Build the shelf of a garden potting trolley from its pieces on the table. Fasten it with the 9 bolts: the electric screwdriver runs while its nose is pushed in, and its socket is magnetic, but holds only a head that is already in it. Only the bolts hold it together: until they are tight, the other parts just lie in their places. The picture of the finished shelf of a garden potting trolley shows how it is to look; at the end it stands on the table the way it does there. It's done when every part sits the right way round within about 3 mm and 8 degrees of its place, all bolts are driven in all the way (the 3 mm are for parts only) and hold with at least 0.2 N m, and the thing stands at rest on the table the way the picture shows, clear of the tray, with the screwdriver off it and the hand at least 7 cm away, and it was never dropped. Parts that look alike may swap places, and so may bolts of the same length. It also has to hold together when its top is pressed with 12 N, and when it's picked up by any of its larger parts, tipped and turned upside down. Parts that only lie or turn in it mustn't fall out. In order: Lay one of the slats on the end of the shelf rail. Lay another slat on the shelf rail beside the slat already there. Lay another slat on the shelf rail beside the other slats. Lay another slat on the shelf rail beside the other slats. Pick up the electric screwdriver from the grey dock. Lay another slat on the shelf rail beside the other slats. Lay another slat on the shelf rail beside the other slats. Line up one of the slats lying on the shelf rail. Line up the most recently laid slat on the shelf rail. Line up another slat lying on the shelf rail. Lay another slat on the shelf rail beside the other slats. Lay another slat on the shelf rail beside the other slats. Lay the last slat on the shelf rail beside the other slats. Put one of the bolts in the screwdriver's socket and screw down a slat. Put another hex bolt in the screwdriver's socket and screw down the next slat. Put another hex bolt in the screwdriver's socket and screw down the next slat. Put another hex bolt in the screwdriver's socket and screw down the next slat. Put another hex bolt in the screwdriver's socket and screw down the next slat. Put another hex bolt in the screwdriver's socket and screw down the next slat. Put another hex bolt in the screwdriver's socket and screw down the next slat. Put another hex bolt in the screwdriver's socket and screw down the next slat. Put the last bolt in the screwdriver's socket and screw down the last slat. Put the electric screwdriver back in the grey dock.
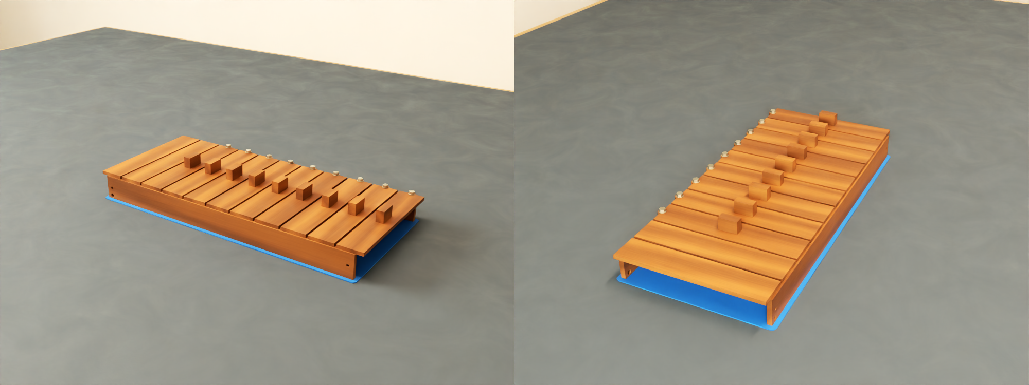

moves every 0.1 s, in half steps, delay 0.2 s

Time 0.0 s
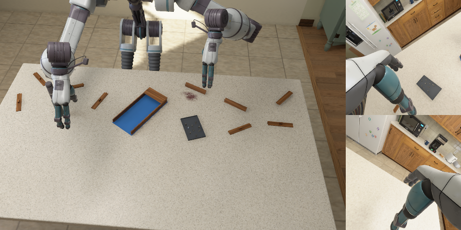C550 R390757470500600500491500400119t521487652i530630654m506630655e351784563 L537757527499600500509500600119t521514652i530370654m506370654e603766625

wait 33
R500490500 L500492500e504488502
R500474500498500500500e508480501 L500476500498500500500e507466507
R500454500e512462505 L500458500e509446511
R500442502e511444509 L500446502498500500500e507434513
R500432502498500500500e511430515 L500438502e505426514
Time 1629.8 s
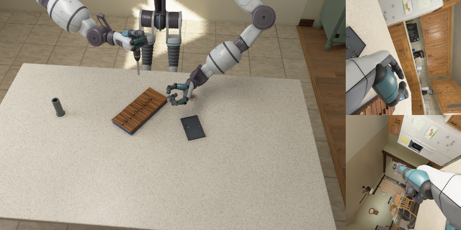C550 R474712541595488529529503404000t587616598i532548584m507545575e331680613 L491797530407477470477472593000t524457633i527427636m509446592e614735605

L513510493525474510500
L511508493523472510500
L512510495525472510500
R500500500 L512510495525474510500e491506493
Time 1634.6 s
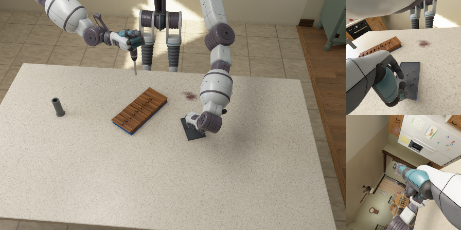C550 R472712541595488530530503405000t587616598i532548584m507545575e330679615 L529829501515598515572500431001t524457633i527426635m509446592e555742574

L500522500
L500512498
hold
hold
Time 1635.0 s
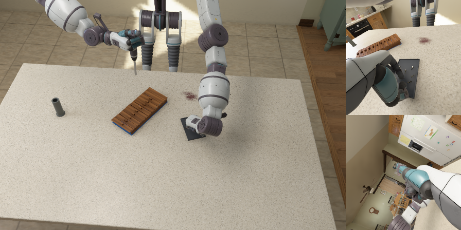C550 R472712542595488530530503405000t587616598i532548584m507545575e330679615 L530835501515598516573500432001t524457633i527426635m509446592e547741572

hold
hold
hold
hold
hold
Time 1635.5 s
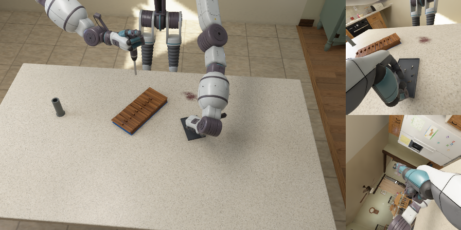C550 R472712542595488530530503405000t587616598i532548584m507545575e330679615 L530835501515598516573500432001t524457633i527426635m509446592e546741572

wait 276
L500500502
L502504504
L507508507
L507510511
L507510513500498500500
L507510509
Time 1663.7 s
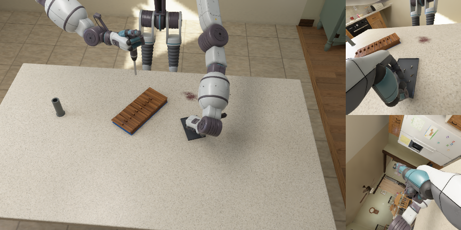C550 R471712542595488530530503405000t587616598i532548584m507545575e330679615 L530836502515598516573500432001t524457633i527426635m509446592e548742572

L506510503
L500510502
L498508500
L500508500
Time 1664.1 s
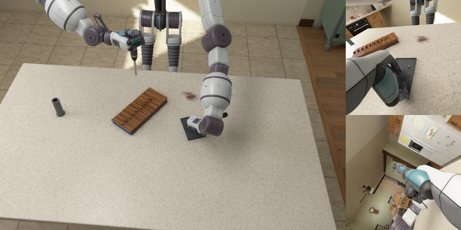C550 R472712542595488530530503405000t587616598i532548584m507545575e330679615 L532838504515598516574500432001t524457633i527426635m509446592e551744574

hold
L500502500
hold
hold
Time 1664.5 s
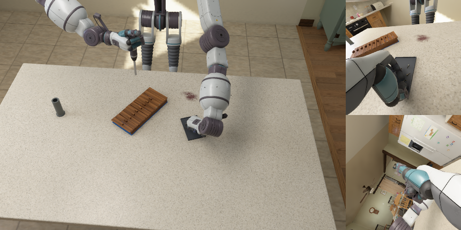C550 R471712542595488530530503405000t587616598i532548584m507545575e330679615 L532839504515598516574500432001t524457633i527426635m509446592e549744574

hold
hold
hold
Lt500501501
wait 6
Lt499501501
hold
hold
hold
hold
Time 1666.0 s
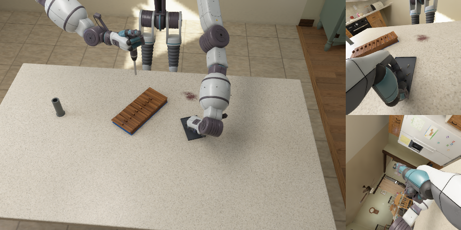C550 R471712542595488530530503405000t587616598i532548584m507545575e330679615 L532840504515598516574500432001t524457633i527426635m509446592e549744574

hold
Lt500502500
Lt499502500
hold
hold
Lt500501501
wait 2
Lt500501501
hold
Lt500498501i500503500
Lt500495500i500505500
hold
Lt500496500i501505500
Lt500497500i500505500
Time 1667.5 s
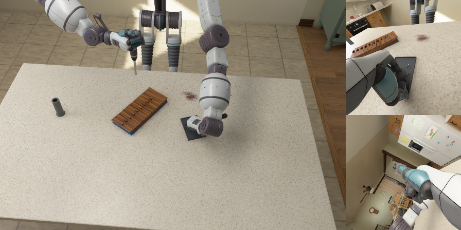C550 R472712542595488530530503405000t587616598i532548584m507545575e330679615 L532840504515598516574500432000t524455633i527430635m509446592e549744574

Lt500497500
Lt500497500i500502500
Lt500500499
Lt501498499i501504498m500500499
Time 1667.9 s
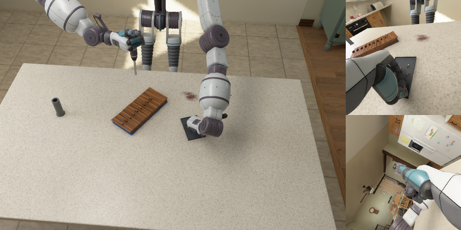C550 R472712542595488530530503405000t587616598i532548584m507545575e330679615 L532840504515598516574500432000t524452633i528434636m509446592e549744574

Lt501496498i501506497m500501496
Lt501495498i501506497
Lm500500496
Lm500500496
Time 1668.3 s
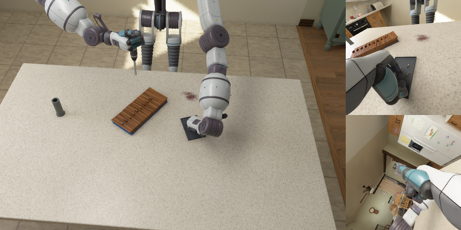C550 R471712542595488530530503405000t587616598i532548584m507545575e330679615 L532840504515598516574500432000t524452633i528436635m509446590e549744574

Lm500500496
Lm500500496
Lm500500496
Lm500500496
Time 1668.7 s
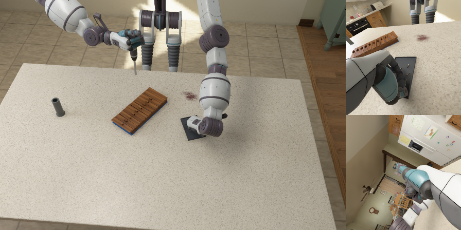C550 R471712542595488530530503405000t587616598i532548584m507545575e330679615 L532840504515598516574500432000t524452633i528436635m509446585e549744574

Lm500500496
Lm500499497
Lt501496498i501503498
Lt500497498m500498499
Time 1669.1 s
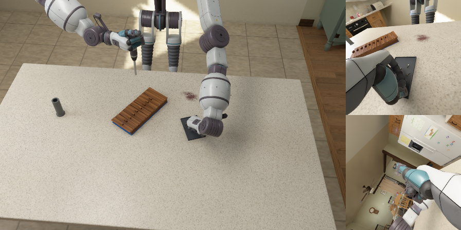C550 R471712542595488530530503405000t587616598i532548584m507545575e330679615 L532840504515598516574500432000t524451633i528436635m509446580e549744574

L500498500t500497499i500502499m500499501
L500490500t500498499m500500502
L498482498m500501503
L498474496i500501499m500501503
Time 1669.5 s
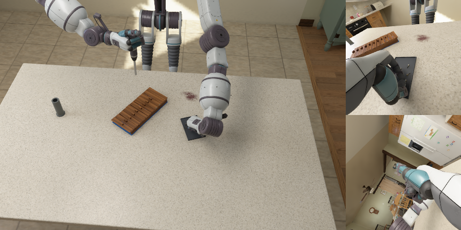C550 R471712542595488530530503405000t587616598i532548584m507545575e330679615 L532839504515598516574500432000t524451633i528436635m509444579e549744574

L496474496m500500503
L496478496m500500503
L496488498
Lm500500502
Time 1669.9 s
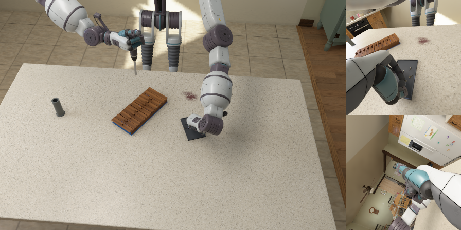C550 R472712542595488530530503405000t587616598i532548584m507545575e330678615 L531834503515598516574500432000t524451633i528436635m509445583e553744574

Li500501500
hold
L500498500
Lt500499499
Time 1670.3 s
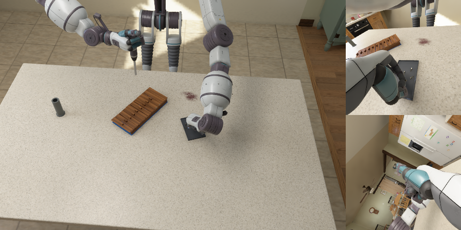C550 R471712542595488530530503405000t587616598i532548584m507545575e330679615 L530833503515598516574500432000t524451633i528436635m509445585e554744574

Lm500500501
hold
hold
hold
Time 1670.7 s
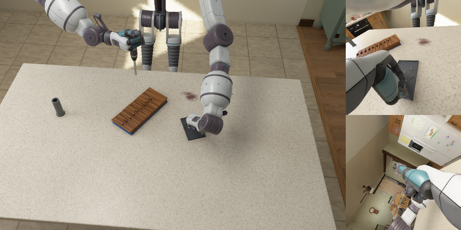C550 R472712542595488530530503405000t587616598i532548584m507545575e330679615 L530833503515598516574500432000t524452633i528436635m509445586e554744574

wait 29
Lt501499499
hold
hold
hold
Lt500498500
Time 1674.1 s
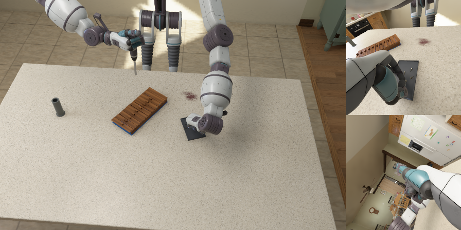C550 R472712542595488530530503405000t587616598i532548584m507545575e330679615 L530833503515598516574500432000t524452633i528436635m509445586e554744574

hold
hold
hold
hold
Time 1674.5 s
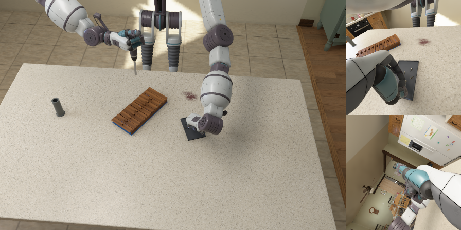C550 R472712542595488530530503405000t587616598i532548584m507545575e330679615 L530833503515598516574500432000t524451633i528436636m509445586e554744574

L500496500i500502499
L500474502500502500500
L498452502496504498500e553492510
L493456507488512495500
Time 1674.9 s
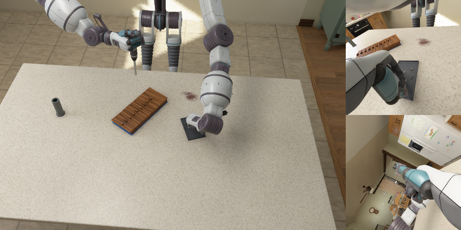C550 R471712542595488530530503405000t587616598i532548584m507545575e330679615 L530832503515598516574500432000t524451633i528436635m509445586e554744574

L485472515481520494500
L482488520479524492500
L481488516477526490500
L481488516475526490500
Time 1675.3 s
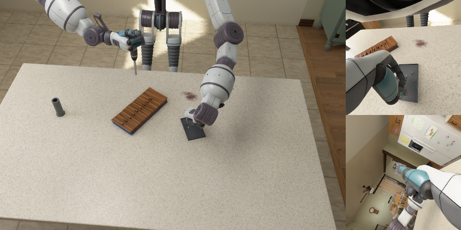C550 R472712542595488530530503405000t587616598i532548584m507545575e330678615 L529824504521598504565489425000t524451633i528436635m509445586e567744578

L484490519477526492500
L483490517477526492500
L483488515475526490500
L483490517475526490500
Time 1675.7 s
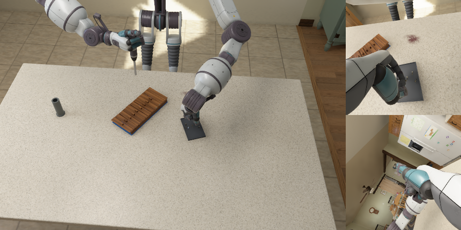C550 R471712542595488530530503405000t587616598i532548584m507545575e330678615 L525822507527594481548470418000t524451633i528436635m509445586e577745583

L483490517477526490500
L483490517477526490500
L483490515477528490500
L485492517477526490500
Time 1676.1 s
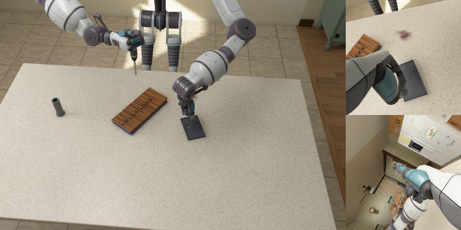C550 R471712542595488530530503405000t587616598i532548584m507545575e330678615 L522819509528586458528451418000t524451633i528436635m509445586e584744587

L485492517475526490500t500498499
L485492517475526490500
L487492517475526490500
L485492515475526490500
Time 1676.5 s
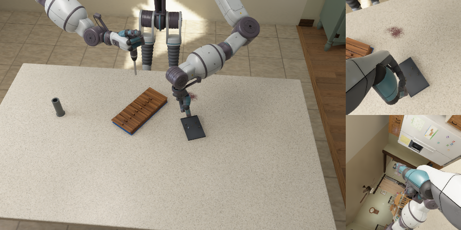C550 R471712542595488530530503405000t587616598i532548584m507545575e330678615 L518817512524574437507434425000t524451633i528436635m509445586e589743589

L487492515475526490500
L487492513475528490500i500501500
L487492513475528488500
L487492515475526488500
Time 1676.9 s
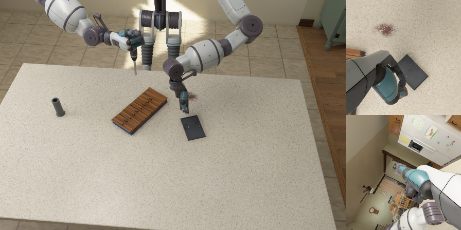C550 R471712542595488530530503405000t587616598i532548584m507545575e330678615 L515814514515559421488422439000t524451633i528436635m509445586e594743592

L487492515475526490500
L487492515475526490500i500502499
L489492513475526490500
L489492513475526490500
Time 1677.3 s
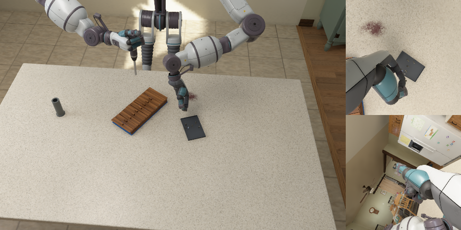C550 R471712542595488530530503405000t587616598i532548584m507545575e330678615 L511812517501542409470414459000t524451633i528436636m509445586e598742595

L487492513473528490500
L489494513473528490500
L491494513475526490500
L489494511475526490500
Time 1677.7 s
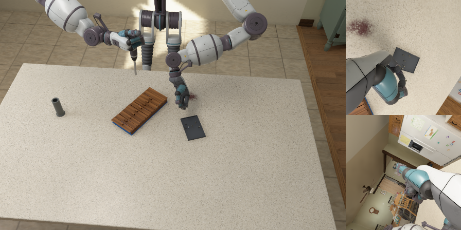C550 R471712542595488530530503405000t587616598i532548584m507545575e330678615 L508809519485525404458411484000t524451633i528436636m509445586e601742598

L489494511475526490500e515494511
L489492511475526490500
L489490509473528490500
L489494511473528490500
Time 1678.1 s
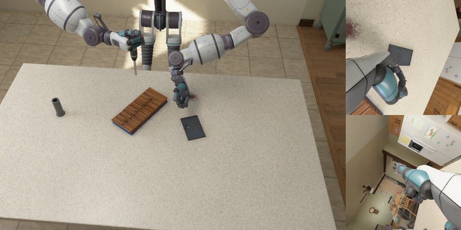C550 R472712542595488530530503405000t587616598i532548584m507545575e330678615 L505807521468509406450414509000t524451633i528436636m509445586e605742601

L491494511475526488500
L491494509475526488500
L489492507475528490500
L489492509475528490500
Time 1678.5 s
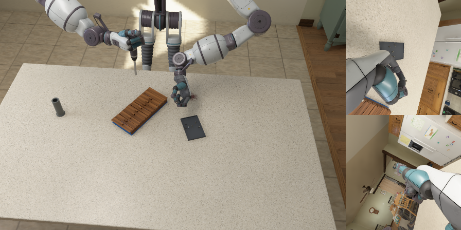C550 R472712542595488530530503405000t587616598i532548584m507545575e330678615 L501805524449495414447423535000t524451633i528436636m509445586e608741604

L489490507473526490500
L491492507473526490500
L491492507475528490500
R508498499 L489490507475528490500e510486501
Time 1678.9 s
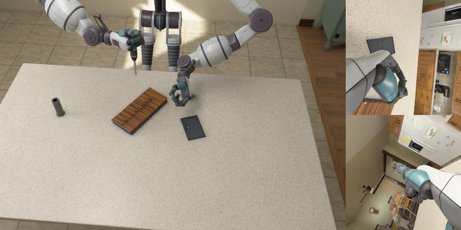C550 R472712542595488530530503405000t587616598i532548584m507545575e330678615 L498802526433484428451436559000t524451633i528436636m509445586e611740606

R518498498 L489490507475528490500
R534500497 L488490505475528490500t501498499
R550500496 L490490505475526490500
R570500494e534520457 L490488503475526490500
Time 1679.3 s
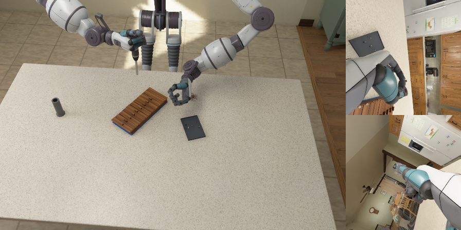C550 R474712541595488530530503405000t587616598i532548584m507545575e331679614 L494800528418479447461452579000t524451633i528436636m509445586e613738607

R582500491 L490488505475528490500t500498499
R590500490 L488488505475528490500
R588498493e546540454 L486486503475526490500e494482482
R574498496 L486486503475526490500
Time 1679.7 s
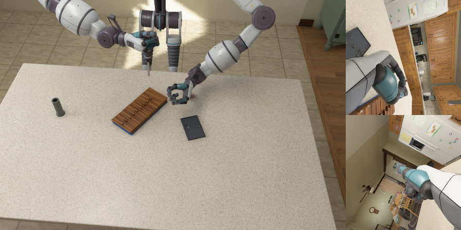C550 R490712540595488530531503405000t587616598i532548584m507545575e338684605 L491797530408477469476471593000t524451633i528436636m509445586e614736606

R556498497 L488488503477524490500
R536500497 L490494503483518493500
R520498498 L492494503490512495500
R508498499
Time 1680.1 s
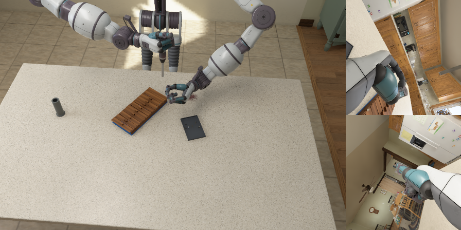C550 R505712539595488530531503405000t587616598i532548584m507545575e347691596 L488795532402481490492489599000t524451633i528436636m509445586e613733603

L498498500498502500500
hold
hold
hold
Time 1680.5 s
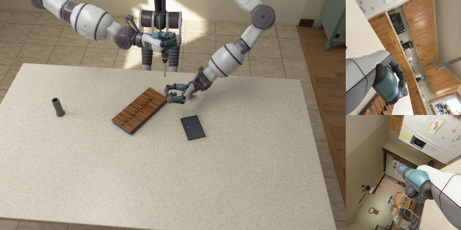C550 R506712538595488530530503405000t587616598i532548584m507545575e349694595 L487794532402482494495493600000t524451633i528436636m509445586e612732601

hold
hold
hold
hold
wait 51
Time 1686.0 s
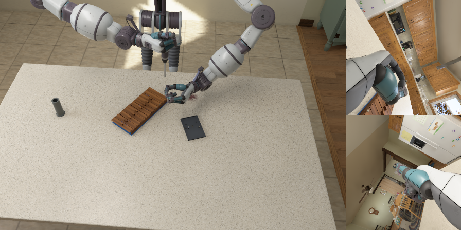C550 R506712538595488530530503405000t587616598i532548584m507545575e349694595 L487794532402481494495493600000t524451633i528436636m509445586e612732601

hold
hold
hold
hold
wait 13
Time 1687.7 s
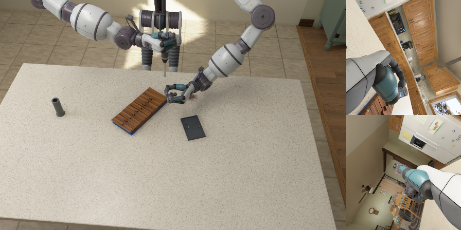C550 R506712538595488530530503405000t587616598i532548584m507545575e349694595 L487794532402481494495493600000t524451633i528436636m509445586e612732601

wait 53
R500500500e502496498
R500506500498506500500
R500512502496510500500e493546511
R500520504496516500500e495548512
R500522504494522499500
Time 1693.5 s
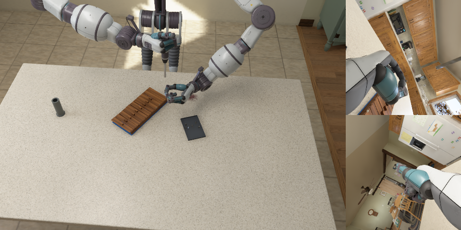C550 R507713538596488527527502404000t587616598i532548584m507545575e348696596 L487794532402482494495493600000t524451633i528436636m509445586e612732601

R500530504492526499500
R502540502492532501500
R506542501490536501500e526498478
R506546501490536501500m501502496e534508473
